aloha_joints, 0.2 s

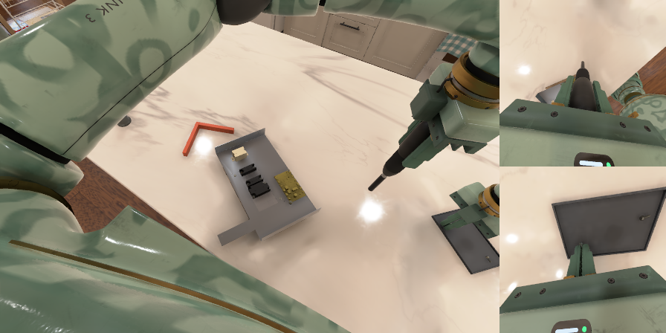R joints 48 29 -35 60 82 -109 -92, 537 -333 16, -6 5 -100, -68 -74 0, 2. L joints 108 -6 -95 74 136 -106 39, 447 -95 295, 0 1 -100, -96 -28 -1, 34. Torso joints 338. Base. Head 28 58. Camera 127 32 600, 47 25 -85, 47 -88 0
[1.880, -0.107, -1.664, 1.293, 2.367, -1.853, 0.686, 0.31, 0.834, 0.511, -0.617, 1.041, 1.426, -1.899, -1.600, 0.02, 0.338, 0.000, 0.000, 0.000, 0.490, 1.011]

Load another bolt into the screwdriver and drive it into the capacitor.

[1.882, -0.108, -1.664, 1.293, 2.369, -1.854, 0.687, 0.22, 0.832, 0.510, -0.618, 1.038, 1.425, -1.897, -1.602, 0.00, 0.338, 0.000, 0.000, 0.000, 0.489, 1.011]
